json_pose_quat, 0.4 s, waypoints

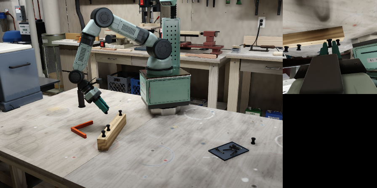R 150 -367 106, 23 58 -78, -93 36 -1, 17. Camera 1541 -449 627, -93 19 -31, 21 98 -3
{"arm": {"position": [0.150, -0.367, 0.106], "rotation": [0.278, -0.535, 0.776, 0.185], "gripper": 0.017}}

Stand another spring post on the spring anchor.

{"arm": {"position": [0.187, -0.335, 0.108], "rotation": [0.385, -0.488, 0.745, 0.241], "gripper": 0.000}}
